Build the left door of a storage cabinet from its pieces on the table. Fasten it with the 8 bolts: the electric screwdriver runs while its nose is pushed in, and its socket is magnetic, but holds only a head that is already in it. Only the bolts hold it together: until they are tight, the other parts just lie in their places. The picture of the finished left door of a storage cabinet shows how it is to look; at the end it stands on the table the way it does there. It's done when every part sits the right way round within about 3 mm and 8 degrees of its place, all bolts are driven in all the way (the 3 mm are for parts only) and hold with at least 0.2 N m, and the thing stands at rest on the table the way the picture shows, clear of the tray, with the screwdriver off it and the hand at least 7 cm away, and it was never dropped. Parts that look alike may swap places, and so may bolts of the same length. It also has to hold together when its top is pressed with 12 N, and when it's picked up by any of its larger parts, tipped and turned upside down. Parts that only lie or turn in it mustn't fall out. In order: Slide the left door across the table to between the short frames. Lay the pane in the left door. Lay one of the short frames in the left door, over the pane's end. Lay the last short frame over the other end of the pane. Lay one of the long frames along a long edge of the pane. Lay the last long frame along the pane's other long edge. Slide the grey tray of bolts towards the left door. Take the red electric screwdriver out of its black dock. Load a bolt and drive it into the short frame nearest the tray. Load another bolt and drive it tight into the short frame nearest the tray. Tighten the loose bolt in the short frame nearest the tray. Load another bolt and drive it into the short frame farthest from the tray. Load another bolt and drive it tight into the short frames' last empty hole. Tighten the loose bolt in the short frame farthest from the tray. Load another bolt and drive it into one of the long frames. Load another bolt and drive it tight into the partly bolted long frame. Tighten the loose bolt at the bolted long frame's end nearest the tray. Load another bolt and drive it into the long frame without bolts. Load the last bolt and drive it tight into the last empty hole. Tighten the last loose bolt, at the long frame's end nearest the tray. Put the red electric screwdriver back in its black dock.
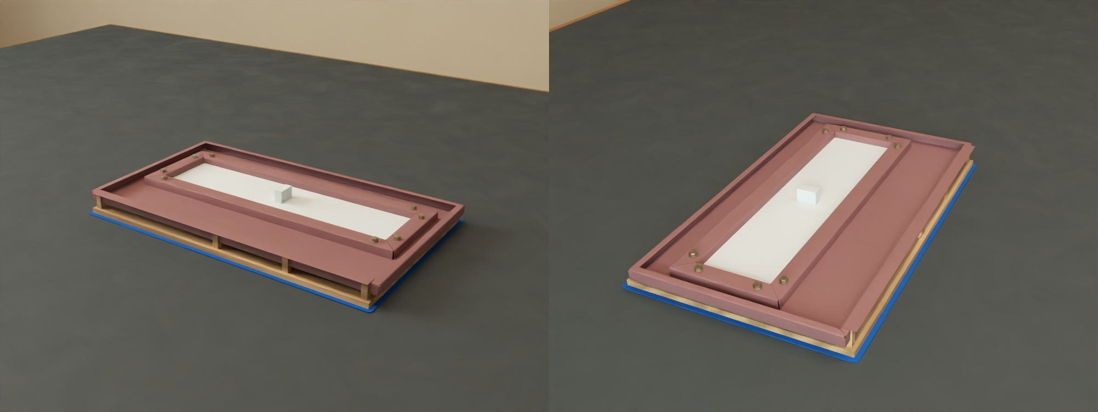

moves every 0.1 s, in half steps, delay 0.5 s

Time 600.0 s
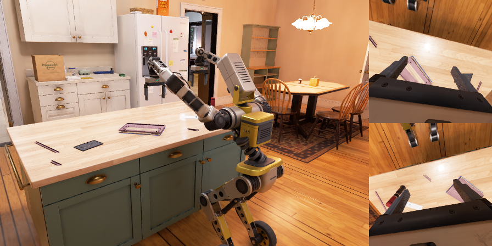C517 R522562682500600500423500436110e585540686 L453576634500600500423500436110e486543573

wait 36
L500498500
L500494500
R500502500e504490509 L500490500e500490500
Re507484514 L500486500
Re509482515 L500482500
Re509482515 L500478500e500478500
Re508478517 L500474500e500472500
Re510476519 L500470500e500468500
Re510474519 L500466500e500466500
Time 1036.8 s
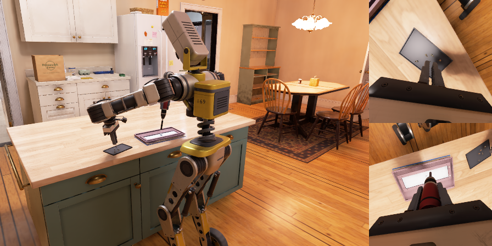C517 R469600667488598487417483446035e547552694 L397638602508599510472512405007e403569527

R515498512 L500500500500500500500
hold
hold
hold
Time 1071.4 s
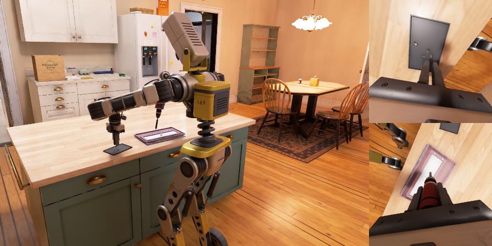C517 R458600670485597483402488513035e535556694 L399639601499600500579501439008e402568531

R533498533508480494500
R518498517503490497500
hold
R502498500500498500500
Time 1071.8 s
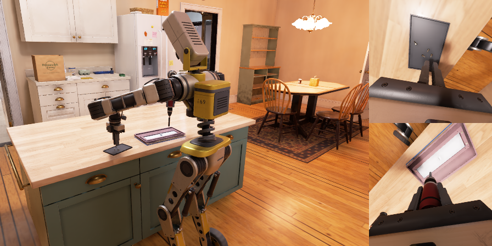C517 R475600685495600495403494478035e548552694 L399639601499600500579501439008e402567531

hold
hold
hold
hold
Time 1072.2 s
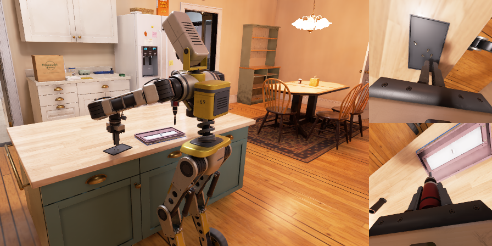C517 R482600691500600499406500465035e554551694 L399639601499600501579501439008e402567531

hold
hold
hold
hold
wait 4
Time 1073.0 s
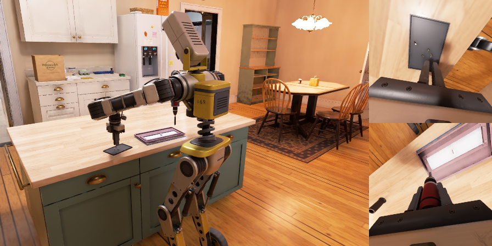C517 R482600691500600499407500464035e554551694 L399639601499600501579501439008e402567531

hold
hold
hold
hold
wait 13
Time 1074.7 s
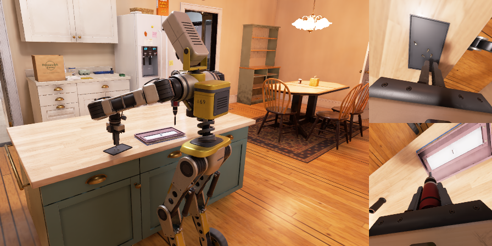C517 R482600691500600499407500464035e554551694 L399639601499600501579501439008e402567531

hold
R500506498 L500510500500502500500
R501518496 L500522500498504500500
R501530496 L498534500498506500500
R501534496 L496542499500506500500
R501524496 L497538497500504500500
R501510496 L499526498
R500502498 L500514500502502500500
R500502500 L502506500502502500492
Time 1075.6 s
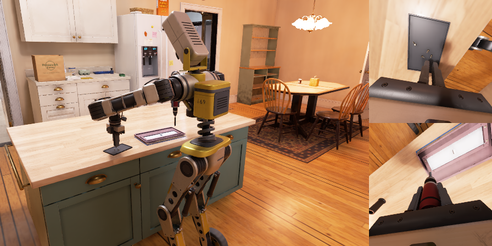C517 R482603691500600499407500464035e554552694 L399641601500600500579500438008e403568531

L500504500500500500500
R498502500
hold
R500502498
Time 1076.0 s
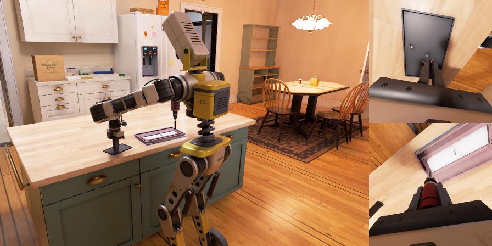C517 R482608690500600499407500464035e555554694 L398649601500600500577500436008e404571533

R502502500
R501502502500500500500
R499502504
R497502503
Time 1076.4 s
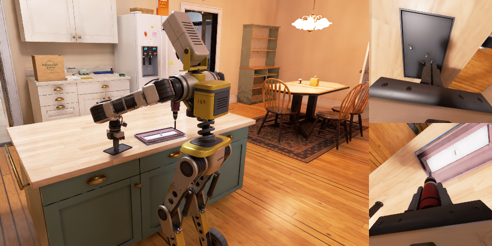C517 R482608690500600500407500464035e554554694 L399649601500600500576500435002e404572533

R498502501
R500502500
hold
R500504500
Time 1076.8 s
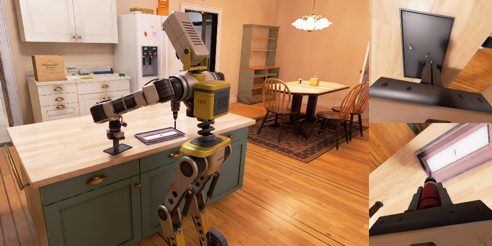C517 R482608690499600500407499464035e555554694 L399649601500600500576500435002e404572533

hold
hold
hold
hold
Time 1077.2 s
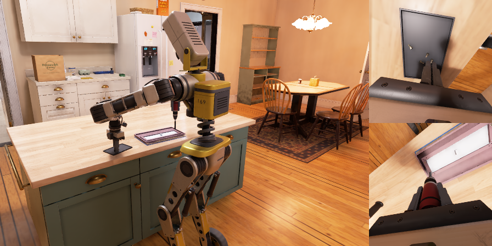C517 R482608690500600500407500464035e554554694 L399649601500600500576500435002e404572533

hold
hold
R498496500
hold
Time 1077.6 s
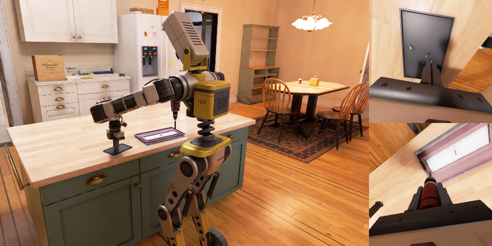C517 R483609690500600500407500464035e555554694 L399649601500600500576500435002e404572533

hold
hold
hold
hold
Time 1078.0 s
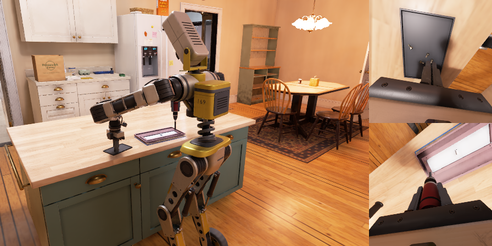C517 R482609690500600500407500464035e555554694 L399649601500600500576500435002e404572533

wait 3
L500502500
L500496500
R500500500 L500490500
L501478502505500497500
R500500498 L502472507511500490500
L501476511519500484500
L500480515526500478500
R500498500 L502488515532498473500
R501500502 L501490519537498470500
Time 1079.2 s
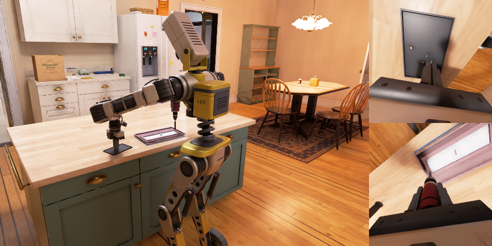C517 R482609690500600500407500464035e554554694 L399648601500600500576500435002e404571532

R499500504 L499490518537500468500
R496498501 L498490516537500470500
R496500499 L500490516534498474500
R497500497 L500492515526498478500
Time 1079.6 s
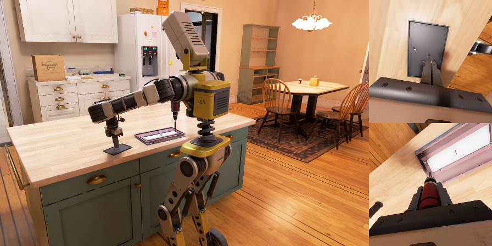C517 R482610690500600500407500464035e554554694 L399643603511599513576500435002e404570527

R499500498 L499494510519500484500
R500500498 L501496504513500491500
L501498502
hold
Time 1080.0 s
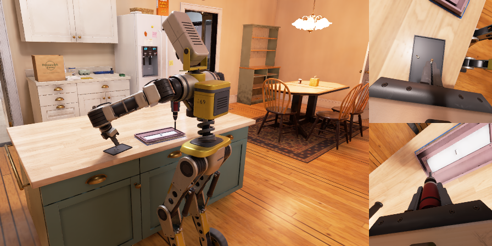C517 R482610690500600499407500464035e554554694 L399641607533586539577500436002e406574521

hold
hold
hold
hold
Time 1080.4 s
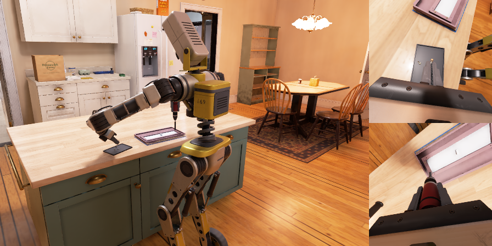C517 R482610690501600500407501464035e554554694 L399639609543574552577500436002e408577520

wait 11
R498498500
hold
R499500498
R500500498
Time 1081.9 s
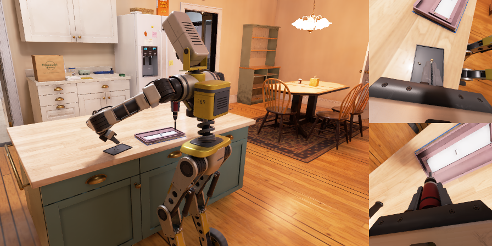C517 R482610690500600500407500464035e554554694 L399639610543574552577500436002e408577520

R502500499
R504500501
R503500503
R500500502
R498500501
R496500499
R497500497
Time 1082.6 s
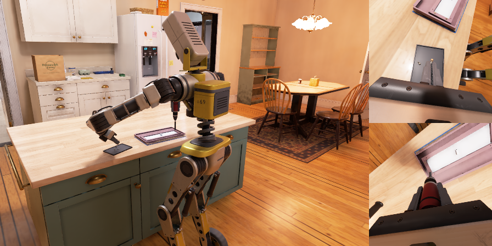C517 R482610690500600500407500464035e554554694 L399639610543574552577500436002e408577520

hold
hold
hold
hold
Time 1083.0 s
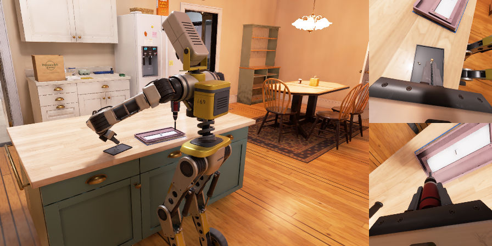C517 R482610690500600500407500464035e555554693 L399639610543574552577500436002e408577520

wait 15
R500502500
R502504500
R502508500
R502508500
hold
R500506500
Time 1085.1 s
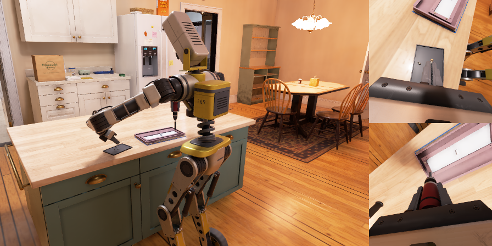C517 R482610690501600500407501464035e554554694 L399639610543574552577500436002e408577520

hold
R500508500
hold
hold
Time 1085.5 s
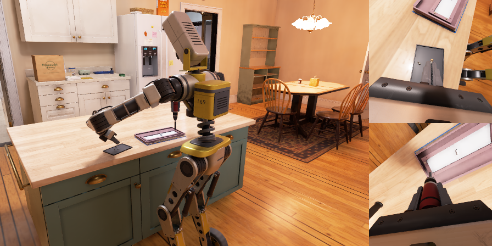C517 R482610690500600500407500464035e554554693 L399639610543574552577500436002e408577520

hold
R500508500
hold
hold
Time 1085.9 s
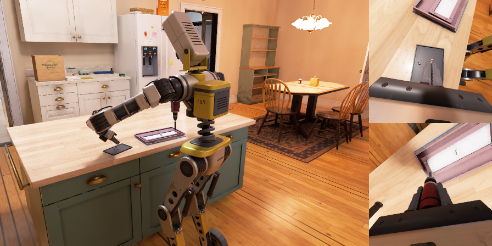C517 R482610690500600500407500464035e554555693 L399639610543574552577500436002e408577520

R500508500
hold
hold
R502508500
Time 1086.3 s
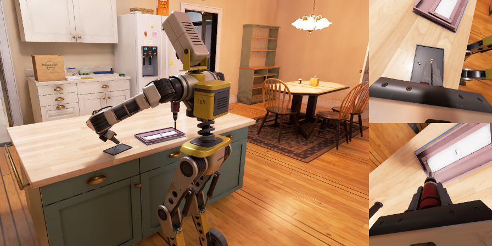C517 R482611690500600500407500464035e554555693 L399639610543574552577500436002e408577520

hold
R502508500
R500510500
hold
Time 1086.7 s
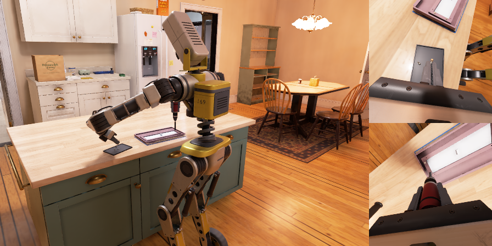C517 R482611690500600500407500464035e554555693 L399639610543574552577500436002e408577520

hold
hold
hold
hold
